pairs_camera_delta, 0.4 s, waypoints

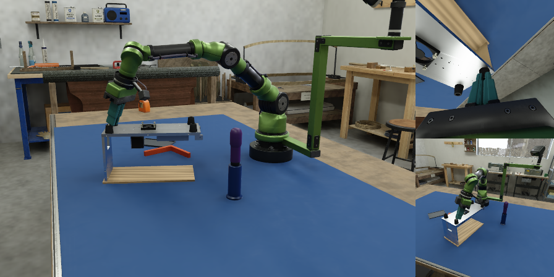R -295 -58 1174, -37 85 39, -41 23 -89, 5. Camera 473, 1 -96 -27

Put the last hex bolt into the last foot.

position x=+0 y=+5 z=+1 grip=+1
